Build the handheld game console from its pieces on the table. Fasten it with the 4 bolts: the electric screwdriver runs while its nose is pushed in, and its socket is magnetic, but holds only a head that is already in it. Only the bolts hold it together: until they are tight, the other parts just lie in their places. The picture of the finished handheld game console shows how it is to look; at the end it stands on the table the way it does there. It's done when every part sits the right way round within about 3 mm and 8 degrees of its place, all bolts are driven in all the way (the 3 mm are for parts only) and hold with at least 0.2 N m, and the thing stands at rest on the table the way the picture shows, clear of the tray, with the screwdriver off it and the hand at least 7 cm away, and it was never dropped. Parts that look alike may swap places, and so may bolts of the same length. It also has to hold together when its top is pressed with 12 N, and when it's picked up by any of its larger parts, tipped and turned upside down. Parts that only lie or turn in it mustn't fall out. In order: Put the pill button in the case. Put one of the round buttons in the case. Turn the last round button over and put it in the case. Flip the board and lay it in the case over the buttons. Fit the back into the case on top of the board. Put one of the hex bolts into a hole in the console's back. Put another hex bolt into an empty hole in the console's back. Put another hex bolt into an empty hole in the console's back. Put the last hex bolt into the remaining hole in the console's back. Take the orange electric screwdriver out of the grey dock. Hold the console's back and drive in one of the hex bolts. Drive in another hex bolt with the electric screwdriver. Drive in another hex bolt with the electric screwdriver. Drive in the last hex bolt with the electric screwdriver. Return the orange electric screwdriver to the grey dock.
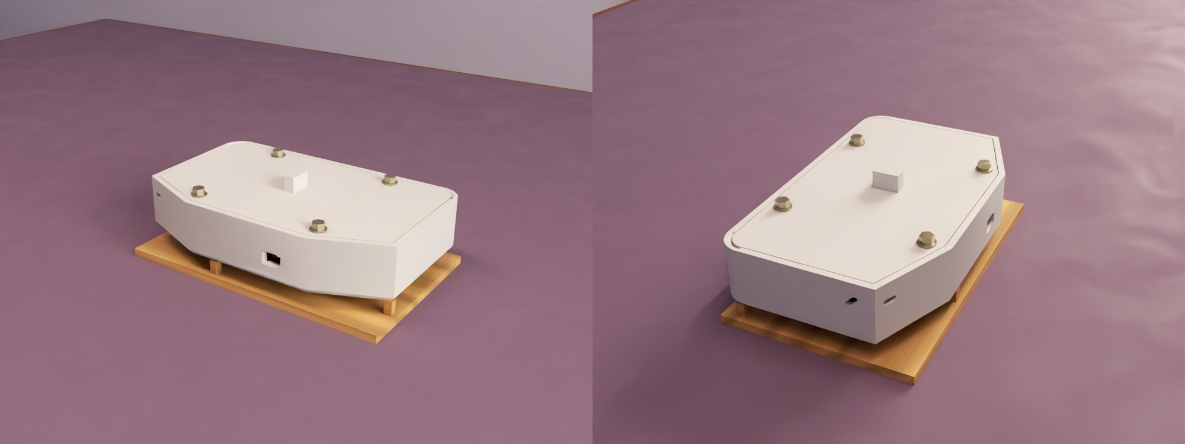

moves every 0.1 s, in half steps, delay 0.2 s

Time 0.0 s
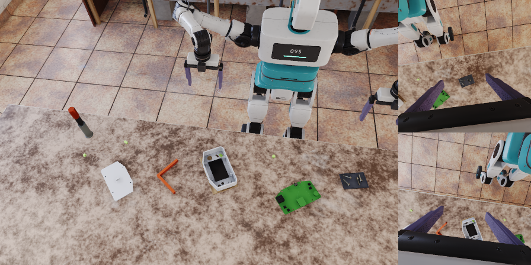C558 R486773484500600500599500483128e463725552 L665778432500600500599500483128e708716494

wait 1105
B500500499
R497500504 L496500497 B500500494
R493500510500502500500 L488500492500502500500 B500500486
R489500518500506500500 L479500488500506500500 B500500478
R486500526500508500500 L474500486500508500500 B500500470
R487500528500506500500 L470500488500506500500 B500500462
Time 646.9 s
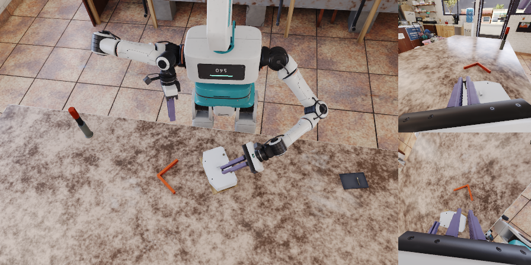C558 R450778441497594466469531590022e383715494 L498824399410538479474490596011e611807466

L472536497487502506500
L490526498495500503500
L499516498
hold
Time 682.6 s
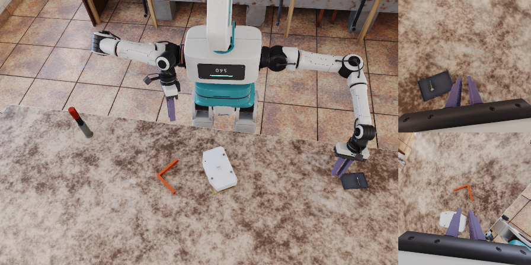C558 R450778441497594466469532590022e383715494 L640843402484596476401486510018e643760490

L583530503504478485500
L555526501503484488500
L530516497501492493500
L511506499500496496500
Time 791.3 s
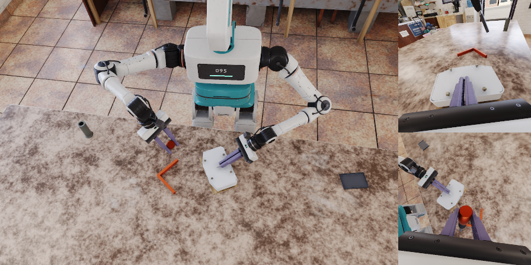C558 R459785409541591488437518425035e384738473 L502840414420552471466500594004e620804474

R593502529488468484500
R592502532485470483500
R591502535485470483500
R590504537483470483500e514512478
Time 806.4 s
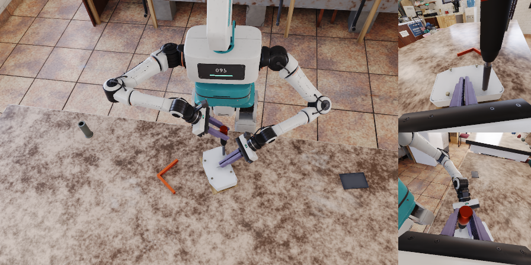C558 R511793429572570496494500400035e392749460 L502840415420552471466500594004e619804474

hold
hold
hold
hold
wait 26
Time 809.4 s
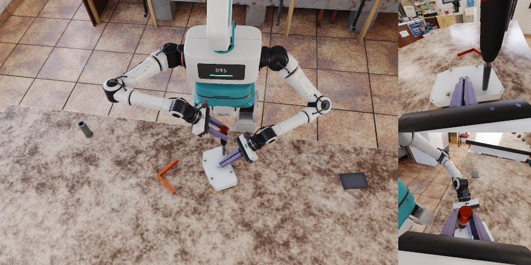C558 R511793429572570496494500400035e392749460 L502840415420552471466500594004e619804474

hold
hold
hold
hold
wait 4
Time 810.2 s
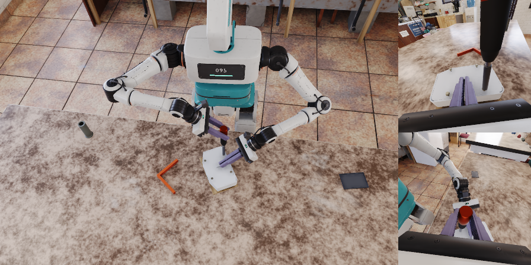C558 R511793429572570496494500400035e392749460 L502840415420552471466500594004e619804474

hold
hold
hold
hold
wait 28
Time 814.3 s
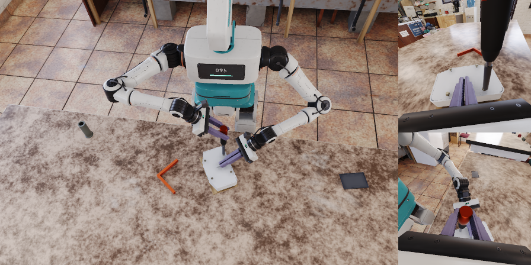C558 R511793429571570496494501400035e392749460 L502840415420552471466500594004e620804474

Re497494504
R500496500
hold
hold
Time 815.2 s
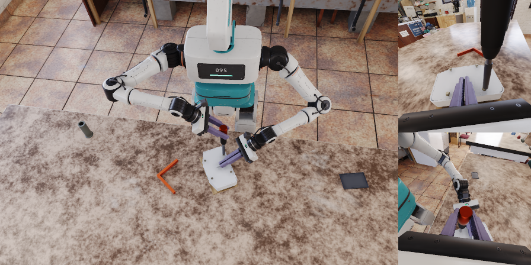C558 R511792429572569496494500400035e392748460 L502840414420552471466500594004e619804474

hold
hold
hold
hold
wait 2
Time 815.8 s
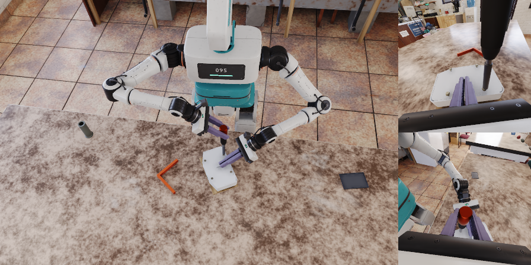C558 R511792429572569496494500400035e392748460 L502840414420552471466500594004e619804474

hold
hold
hold
hold
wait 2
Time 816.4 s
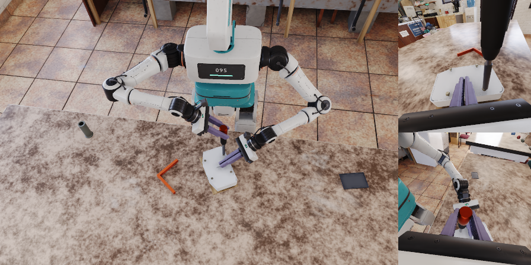C558 R511792429572569496494500400035e392748460 L502840414420552471466500594004e619804474

hold
hold
hold
hold
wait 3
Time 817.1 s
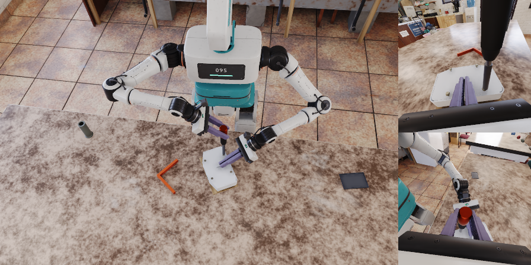C558 R511792429572569496494500400035e392748460 L502840414420552471466500594004e619804474

hold
hold
hold
hold
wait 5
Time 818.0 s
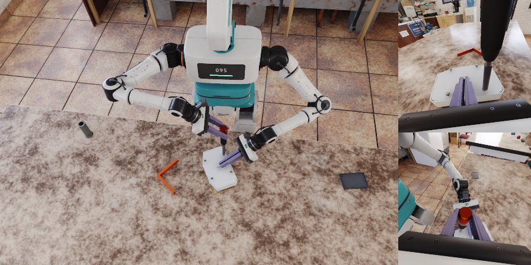C558 R511792429572569496494500400035e392748460 L502840414420552471466500594004e619804474

hold
hold
hold
hold
hold
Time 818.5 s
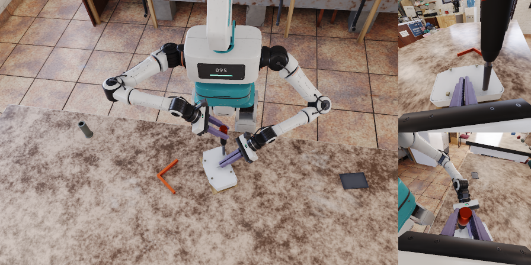C558 R511792429572569496494500400035e392748460 L502840414420552471466500594004e619804474

hold
hold
hold
hold
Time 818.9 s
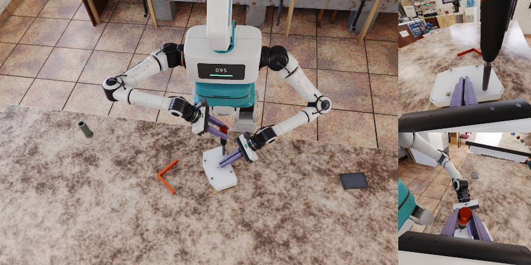C558 R511791429572569496494500400035e392748460 L502840414420552471466500594004e619804474

hold
hold
hold
hold
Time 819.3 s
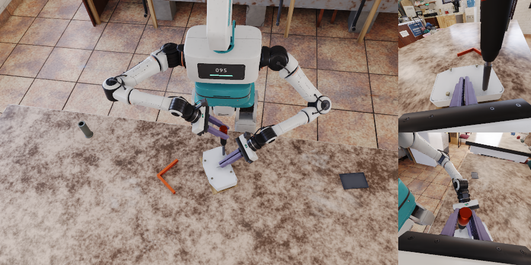C558 R511791429572569496494500400035e392748460 L502840414420552471466500594004e619804474

hold
hold
hold
hold
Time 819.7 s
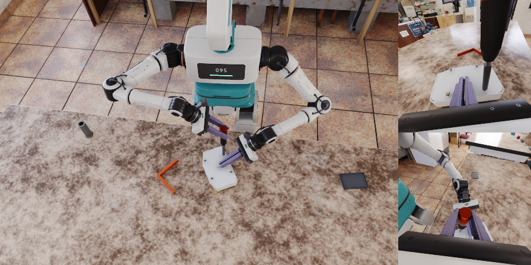C558 R511791429572569496494500400035e392748460 L502840414420552471466500594004e619804474

hold
hold
hold
hold
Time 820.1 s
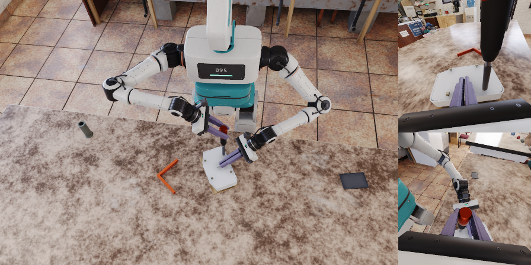C558 R511791429572569496494500400035e392748460 L502840414420552471466500594004e619804474

hold
hold
hold
hold
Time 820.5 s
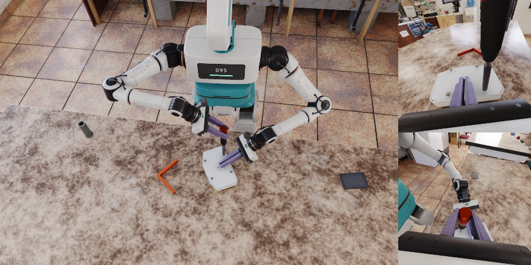C558 R511791429572569496494500400035e392748460 L502840414420552471466500594004e619804474

hold
hold
hold
hold
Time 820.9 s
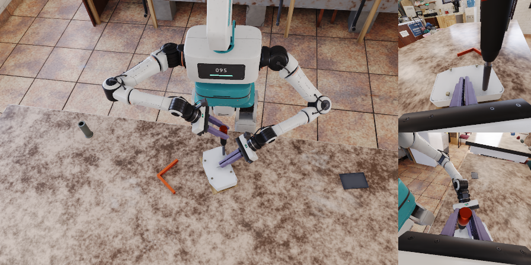C558 R511791429572569496494500400035e392748460 L502840414420552471466500594004e619804474

hold
hold
hold
hold
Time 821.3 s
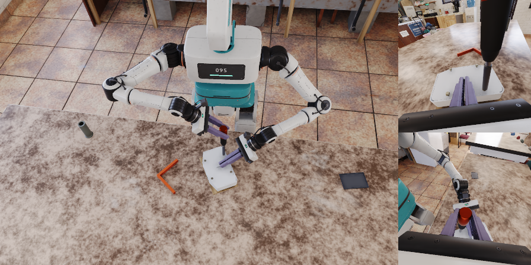C558 R511791429572569496494500400035e392748460 L502840414420552471466500594004e619804474

hold
R497500499
R497498499
hold
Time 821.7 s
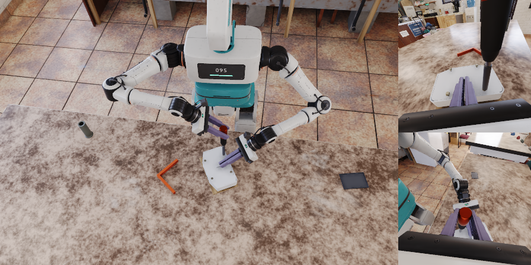C558 R511791429572569496494500400035e392748460 L502840414420552471466500594004e619804474

R499500498
R499504498
R499508498
R497510499
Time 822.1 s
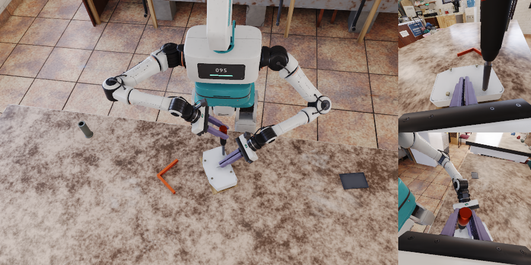C558 R511791429572569496494500400035e392748460 L502840415420552471466500594004e619804474

R499514498
R500516500
R500516500
R500516500
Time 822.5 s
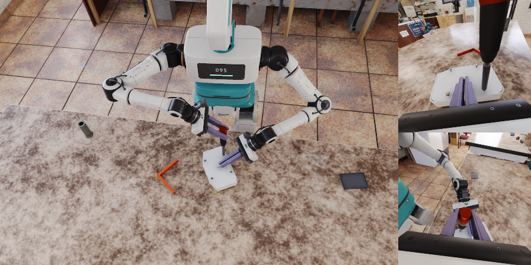C558 R511793429572569496494500400035e392749460 L502840415420552471466500594004e619804474

R500512500
R500512500
hold
R499512498
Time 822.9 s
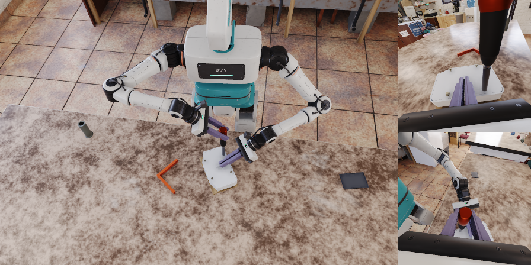C558 R511794429572569496494500400035e392749460 L502840415420552471466500594004e619804474

hold
hold
R500510500
hold
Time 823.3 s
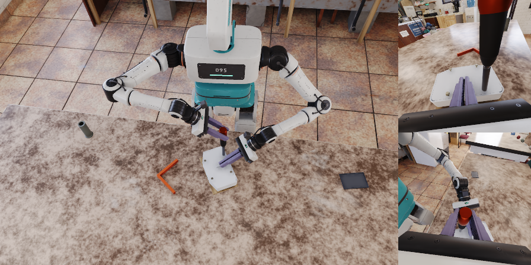C558 R511794429572569496494500400035e392749460 L502840415420552471466500594004e619804474

hold
R500510500
hold
R500510500
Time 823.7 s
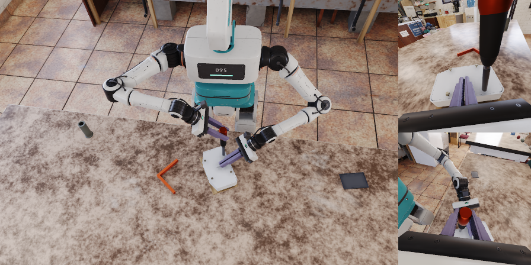C558 R511794429572569496494500400035e392749460 L502840415420552471466500594004e619804474

hold
R500510500
hold
R500510500
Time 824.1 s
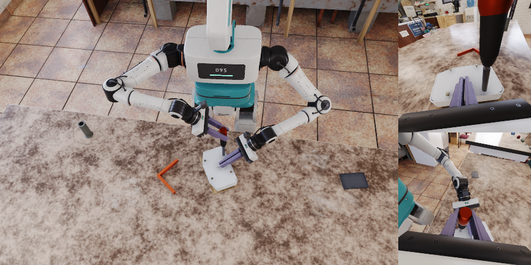C558 R511794429572569496494500400035e392750460 L502840415420552471466500594004e619804474

R500510500
R500510500
hold
R500510500
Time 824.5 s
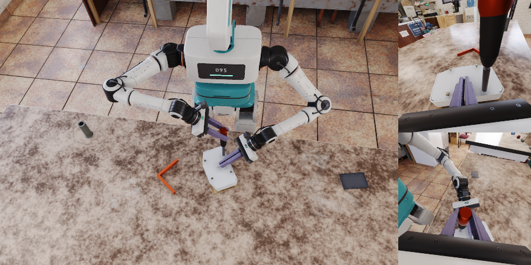C558 R511795429572569496494500400035e392750460 L502840415420552471466500594004e619804474

hold
R500510500
hold
R500510500
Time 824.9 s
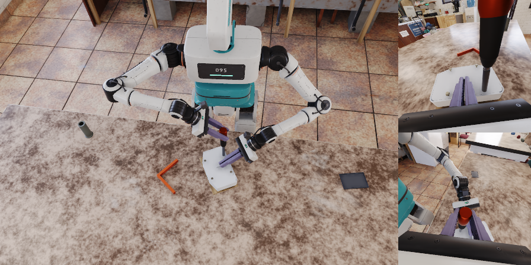C558 R511795429572569496494500400035e392750460 L502840415420552471466500594004e619804474

hold
R500510500
hold
R499510498
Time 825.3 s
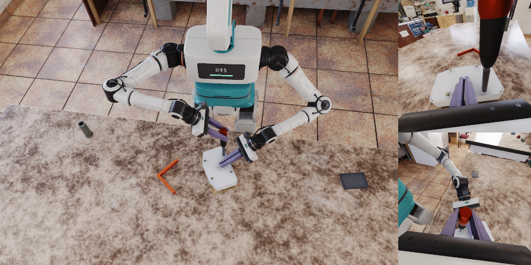C558 R511795429572569496494500400035e392750460 L502840415420552471466500594004e619804474

R499510498
R499510498
hold
hold
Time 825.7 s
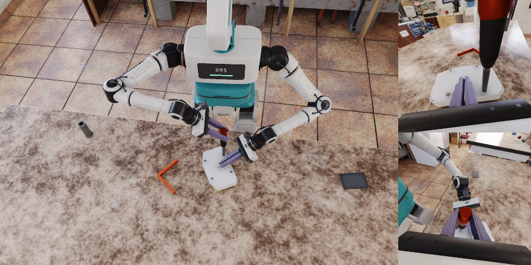C558 R511795429572569496494500400034e392750460 L502840415420552471466500594004e619804474

hold
R499510498
hold
hold
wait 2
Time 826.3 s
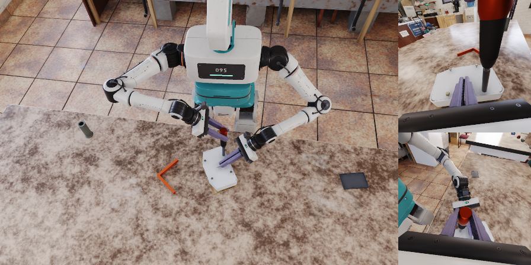C558 R511796429572569496494500400034e392750460 L502840415420552471466500594004e619804474

hold
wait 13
R500502500
R500474500
R500458500
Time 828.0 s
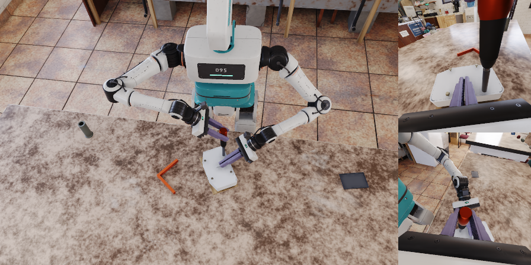C558 R511795429572569496494500400034e392750460 L502840415420552471466500594004e619804474

R500466500
R500488500
hold
hold
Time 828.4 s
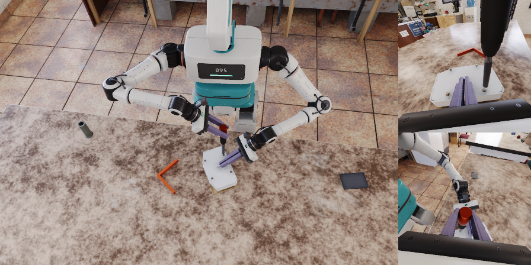C558 R511789429572570496494500400034e392747460 L502840415420552471466500594004e619804474

hold
hold
hold
hold
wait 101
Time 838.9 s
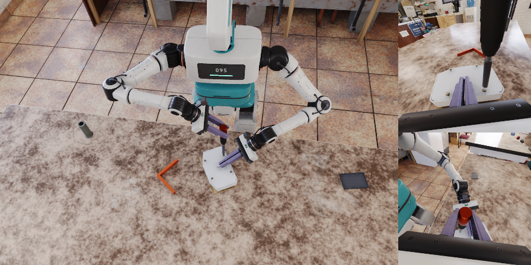C558 R511789429572569496494500400034e392747460 L502840415420552471466500594004e619804474

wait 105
R495496498
R484492494
R468490488
R445490481
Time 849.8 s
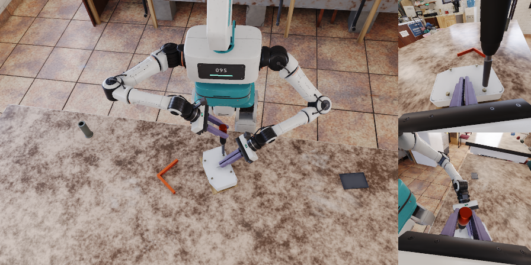C558 R509789429572569496494500400034e391747461 L502840415420552471466500594004e619804474

R429494476
R425500476e468510541
R434510478
R454514482
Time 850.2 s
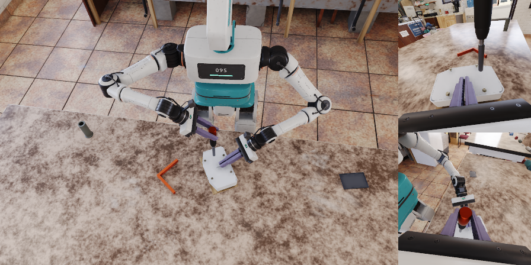C558 R495788424572569496494500400034e384750469 L501840415420552471466500594004e620804474

R475514489
R490510493
hold
R500502500
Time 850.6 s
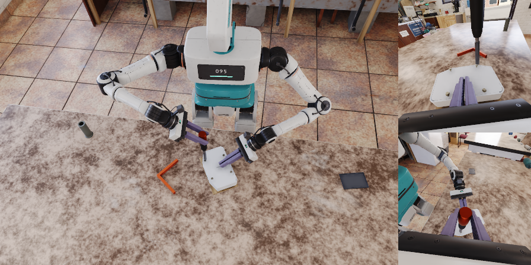C558 R488790421572569496494500400034e382752472 L502840415420552471466500594004e620805474

hold
hold
hold
hold
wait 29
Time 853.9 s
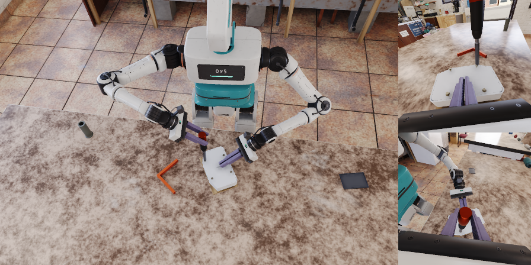C558 R488791421572569496494500400034e382752472 L502840415420552471466500594004e620805474

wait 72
R499500498
R498502496
R498504496
R499506498
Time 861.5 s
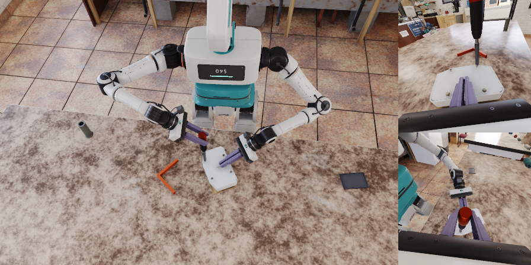C558 R488791421572569496494500400034e382752472 L502840415420552471466500594004e620805474

R499506498
R498508501
R498508501
R500508500
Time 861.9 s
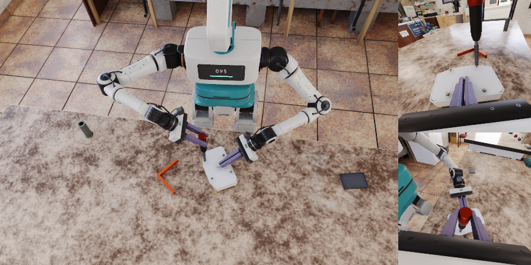C558 R488793421572569496494500400034e382753472 L502840415420552471466500594004e620805474

R500510500
R500514500
R500514500
R500514500
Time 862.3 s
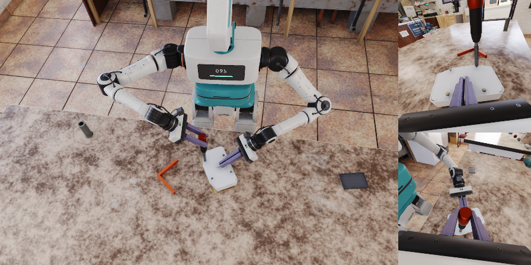C558 R488794421572569496494500400034e382754472 L502840415420552471466500594004e620805474

hold
hold
R500512500
R500512500
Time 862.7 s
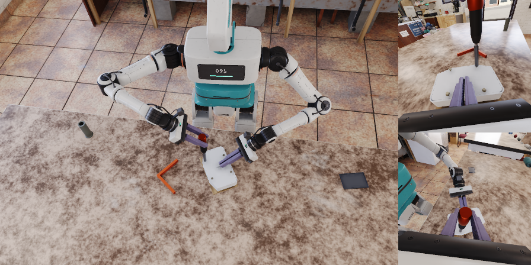C558 R488794421572569496494500400034e382754472 L502840415420552471466500594004e620805474

hold
R500512500
hold
hold
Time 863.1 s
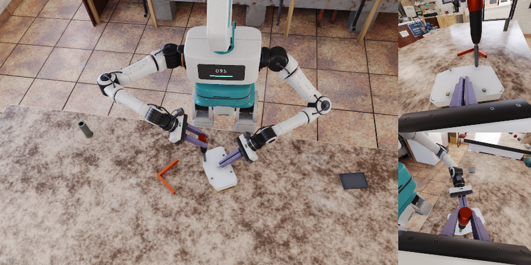C558 R488794421572569496494500400034e382754472 L502840415420552471466500594004e620805474

hold
R499512498
hold
R500512500
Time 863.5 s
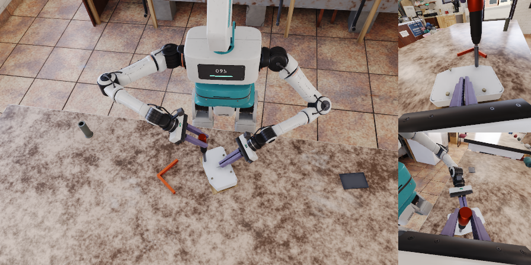C558 R488795421572569496494500400034e382754472 L502840415420552471466500594004e620805474

hold
hold
hold
R500512500
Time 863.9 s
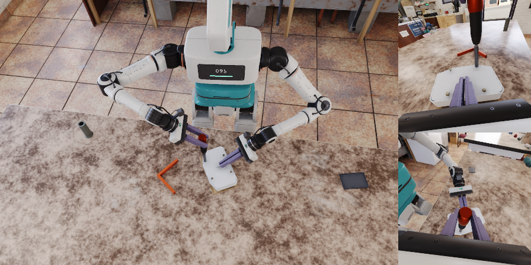C558 R488795421572569496494500400034e382754472 L502840415420552471466500594004e620805474

hold
hold
hold
R499512498
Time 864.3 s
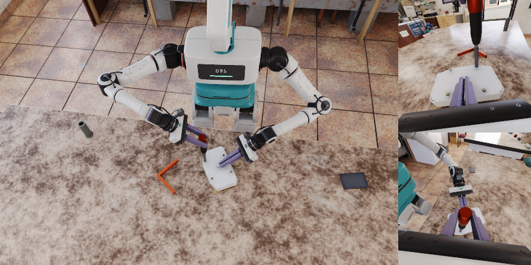C558 R488795421572569496494500400034e382754472 L502840415420552471466500594004e620805474

hold
hold
hold
R500512500
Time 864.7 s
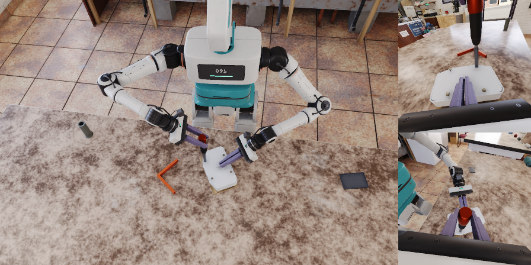C558 R488795421572569496494500400034e382754472 L502840415420552471466500594004e620805474

hold
hold
hold
hold
